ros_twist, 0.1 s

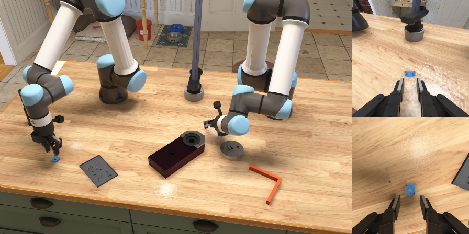R 545 -523 69, 0 0 -100, 31 95 0, 41. L 255 113 51, -72 -38 -58, -47 88 0, 26. Camera 1408 142 1025, -76 -13 -64, -16 99 -1

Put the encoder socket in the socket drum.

right_twist: {linear: {x: 0.000, y: 0.000, z: 0.000}, angular: {x: 0.00, y: 0.00, z: 0.00}}
right_gripper: {position: 0.041}
left_twist: {linear: {x: -0.028, y: -0.015, z: -0.030}, angular: {x: 0.00, y: 0.00, z: 0.00}}
left_gripper: {position: 0.026}
